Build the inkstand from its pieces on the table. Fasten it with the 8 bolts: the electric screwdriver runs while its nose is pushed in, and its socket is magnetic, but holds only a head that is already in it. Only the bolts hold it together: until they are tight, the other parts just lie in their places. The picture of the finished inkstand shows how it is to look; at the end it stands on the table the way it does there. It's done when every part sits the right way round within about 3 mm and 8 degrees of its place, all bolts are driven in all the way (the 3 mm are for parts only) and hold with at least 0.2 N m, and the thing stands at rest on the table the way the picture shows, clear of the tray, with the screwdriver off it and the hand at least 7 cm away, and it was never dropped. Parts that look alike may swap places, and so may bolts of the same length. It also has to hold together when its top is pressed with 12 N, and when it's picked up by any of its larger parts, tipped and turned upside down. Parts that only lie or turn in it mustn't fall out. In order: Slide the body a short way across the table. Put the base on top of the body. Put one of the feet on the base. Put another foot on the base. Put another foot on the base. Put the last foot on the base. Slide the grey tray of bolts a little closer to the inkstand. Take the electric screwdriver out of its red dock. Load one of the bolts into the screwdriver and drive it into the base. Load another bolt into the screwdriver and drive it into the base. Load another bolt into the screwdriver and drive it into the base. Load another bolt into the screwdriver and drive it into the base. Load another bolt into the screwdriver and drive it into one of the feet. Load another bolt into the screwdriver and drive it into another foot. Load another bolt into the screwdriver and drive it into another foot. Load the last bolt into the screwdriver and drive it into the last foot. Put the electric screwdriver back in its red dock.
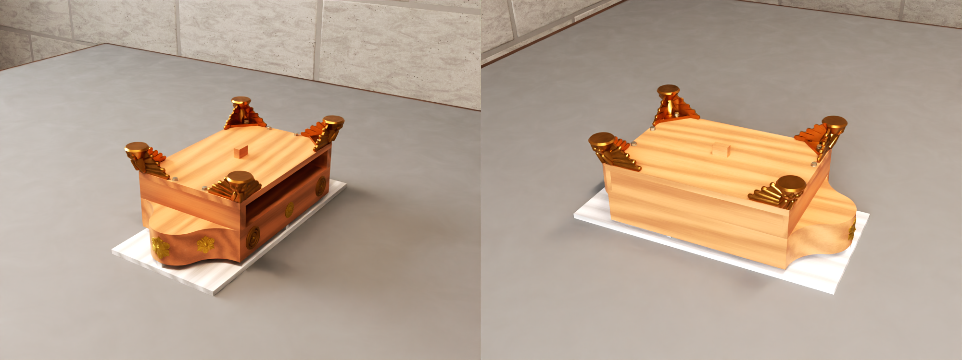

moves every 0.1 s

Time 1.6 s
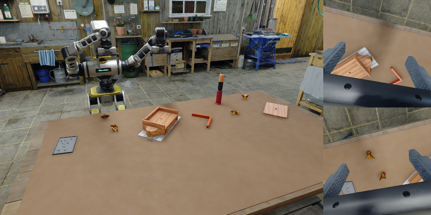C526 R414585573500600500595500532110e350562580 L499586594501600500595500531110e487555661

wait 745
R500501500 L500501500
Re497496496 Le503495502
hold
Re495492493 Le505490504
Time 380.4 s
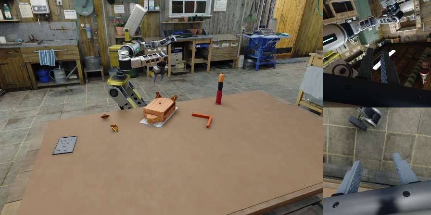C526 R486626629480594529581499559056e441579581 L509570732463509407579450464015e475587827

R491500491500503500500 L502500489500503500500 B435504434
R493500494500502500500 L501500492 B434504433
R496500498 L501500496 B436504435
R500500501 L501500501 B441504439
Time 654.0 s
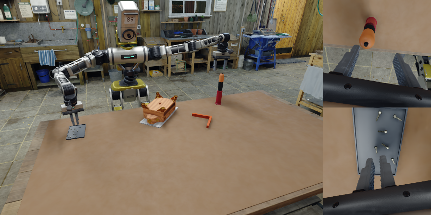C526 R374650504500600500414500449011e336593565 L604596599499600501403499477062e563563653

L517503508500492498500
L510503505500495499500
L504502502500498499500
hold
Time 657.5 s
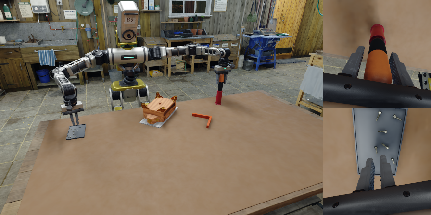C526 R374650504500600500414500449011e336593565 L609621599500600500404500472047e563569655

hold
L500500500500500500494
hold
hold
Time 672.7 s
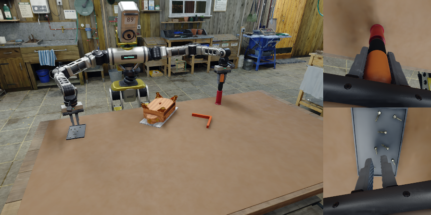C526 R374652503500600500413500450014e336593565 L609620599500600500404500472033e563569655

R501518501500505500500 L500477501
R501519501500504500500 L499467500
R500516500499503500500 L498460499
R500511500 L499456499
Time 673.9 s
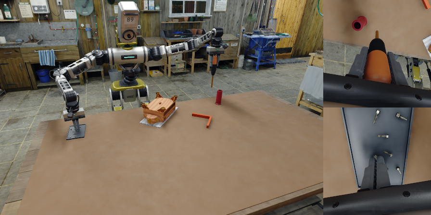C526 R374661504500600499410500456002e337596565 L588587592501600500404501472033e562561653

L451499487
R499500500 L451499487
R499498500 L450499487
R499496500 L450498485e498491492
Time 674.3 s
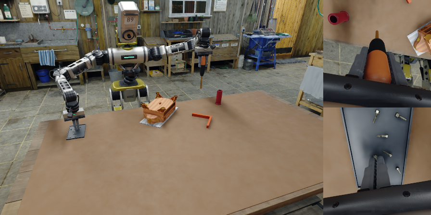C526 R374660504500600499410500456002e337596566 L567586586501600500404501472033e562560652

R499494500 L451500484
R500494500 L452500484
R500495500 L452499484
R500497500 L452498484
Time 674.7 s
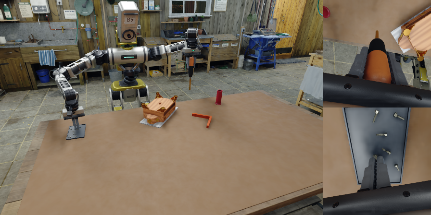C526 R374658504500600499410500456002e337595566 L547586580501600500404501472033e561556646

R500499500 L451498485e492484478
L451498486
L450498486
L449499484
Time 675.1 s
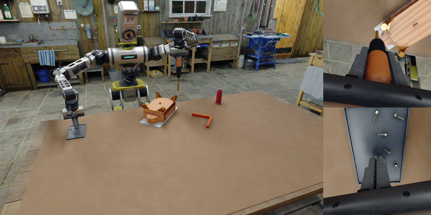C526 R374658504500600499410500456002e337595566 L528586574501600499404501472033e557549636

L449498482
L450497482e479481468
L451497484
L452498485
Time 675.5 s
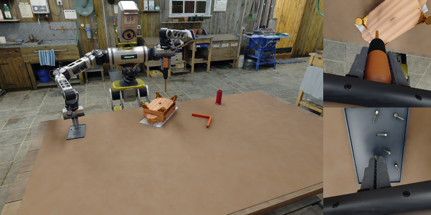C526 R374658504500600499410500456002e337595566 L504585566501600500404501472033e548542622

L452499484
L452499483
L452500483e467489471
L452501485
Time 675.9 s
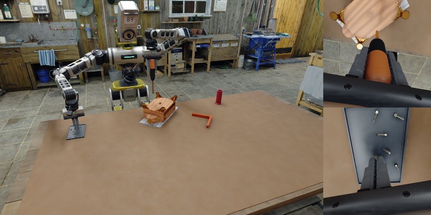C526 R374658504500600499410500456002e337595566 L483585559500600500404500472033e535537609

L451500486
L451500487
L453499487
L456498487
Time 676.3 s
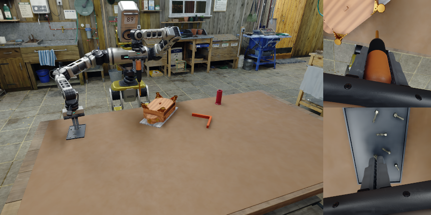C526 R374658504500600499410500456002e337595566 L462586553500600500404500472033e519535598

L459498487
L467498489
L477499491
L489499495
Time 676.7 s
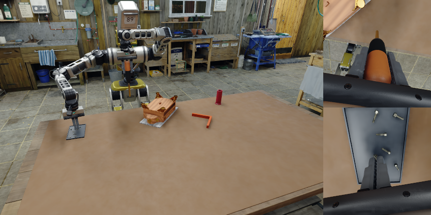C526 R374658504500600499410500456002e337595566 L448586549500600500404500472033e505536592

hold
L500498500
hold
hold
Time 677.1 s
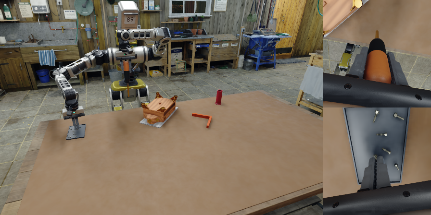C526 R374658504500600499410500456002e337595566 L447585548500600499404500472033e504536592

hold
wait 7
R500499500
R501495500
R503490501500500499500
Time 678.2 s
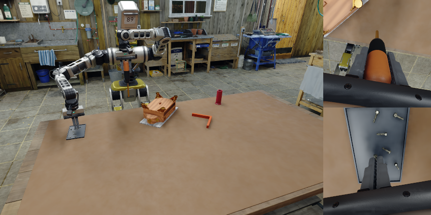C526 R374656504500600499410500456002e337595566 L447585548500600499404500472033e504536592

R505486503500498497500
R510483506500495494500
R520482512499490488500
R530483518498486483500
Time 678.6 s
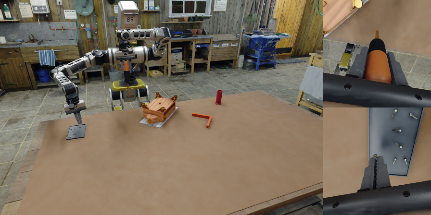C526 R381649508513599499416510446002e334593567 L447585548500600499404500472033e504536592

R539487525497483477500
R545489529495480474500
R548489530493479472500
R550488530491480471500
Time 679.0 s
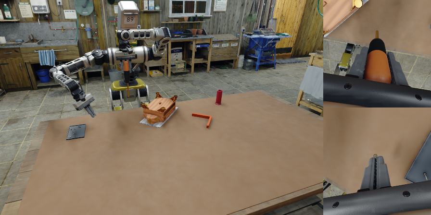C526 R400644520549587500444531423002e327593574 L447585548500600499404500472033e504536592

R550487529489481471500
R549486530487483471500
R548486530485485471500
R546486530483486471500
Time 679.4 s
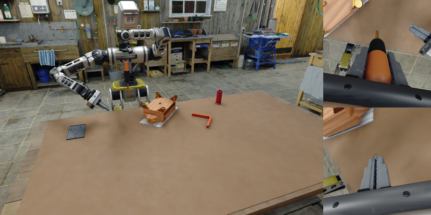C526 R421638533580560501479530407002e324597580 L447585548500600499404500472033e504536592

R546486528482487471500
R545487526482490473500
R541487523483493476500
R535488518485495479500
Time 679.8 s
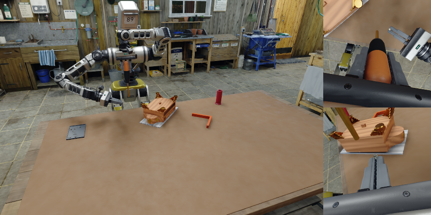C526 R439633543597526502500508400002e327609584 L447585548500600499404500472033e504536592

R528491513490497485500
R522494508494498491500
R515496504
R508499501
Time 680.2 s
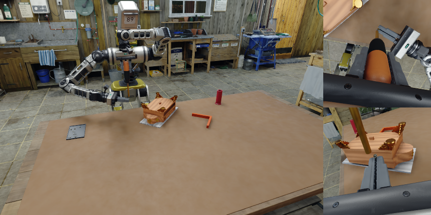C526 R448630546599515503503500400002e333619585 L447585548500600499404500472033e504536592

R503500500499500500500
hold
hold
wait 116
L500499499
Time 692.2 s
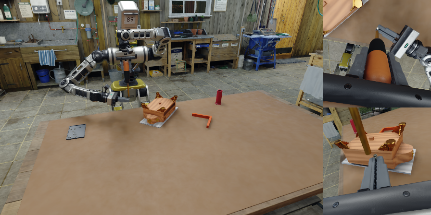C526 R448630546599515503503499400002e334619585 L447585548500600499404500472033e504536592

L500500498
L501500497
L501500496
L501501495
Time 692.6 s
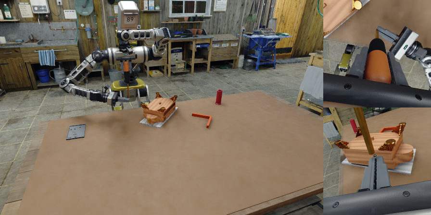C526 R448630546599515503503499400002e334619585 L447586547500600499404500472033e504536592

L501502496
L501503498
L501505499
L501506500
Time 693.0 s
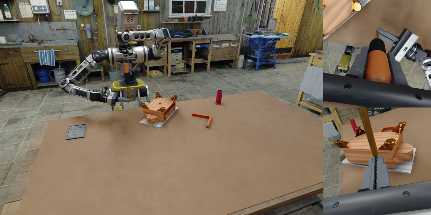C526 R448631546599515503503500400002e334619585 L447588546500600500404500472033e504537591

L501505500
L500504501
L499505501
L499505501
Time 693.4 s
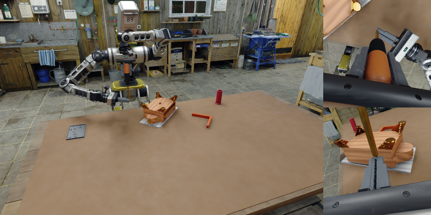C526 R448631546599516503503500400001e334619584 L447588546500600499404500472033e504538591

L500505500
hold
L500503500
hold
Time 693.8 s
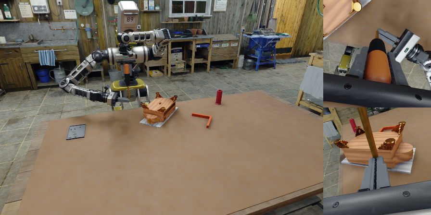C526 R448631546599515502502500400002e334619584 L448589546500600500404500472033e504538591

hold
L500501500
L500500500
L500498500
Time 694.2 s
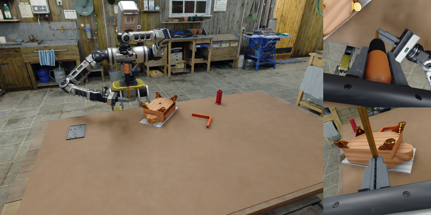C526 R448631546599515503503500400001e334619584 L448589546500600500404500472033e504538591

L500497500
hold
hold
L499499500
hold
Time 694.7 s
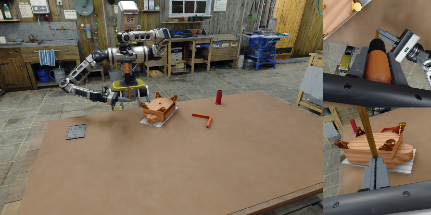C526 R448630546599515503503499400001e334619584 L448588546501600500404500472033e504538591

hold
L500499500
hold
hold
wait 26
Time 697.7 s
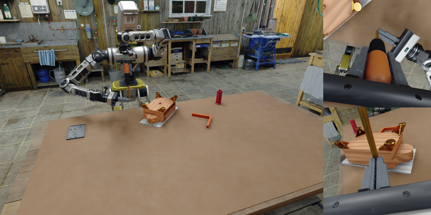C526 R448630546599515503503500400001e334619585 L448588546500600500404500472033e504538591

hold
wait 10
R500500500500500500514
R500500500500500500506
R500500500500500500506
